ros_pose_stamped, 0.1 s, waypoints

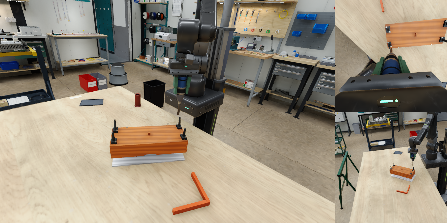R 346 150 299, 0 0 -100, 83 -56 0, 36. Base. Camera 857 570 552, -64 -61 -48, -71 70 7
pose: {position: {x: 0.3465, y: 0.1496, z: 0.2992}, orientation: {x: -0.882, y: -0.471, z: 0.000, w: 0.002}}
gripper: {position: 0.0364}
base: {forward: 0.0000, left: 0.0000, turn_left: 0.000}

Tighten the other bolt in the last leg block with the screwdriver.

pose: {position: {x: 0.3461, y: 0.1487, z: 0.2950}, orientation: {x: -0.882, y: -0.471, z: 0.008, w: 0.001}}
gripper: {position: 0.0255}
base: {forward: 0.0000, left: -0.0001, turn_left: 0.000}
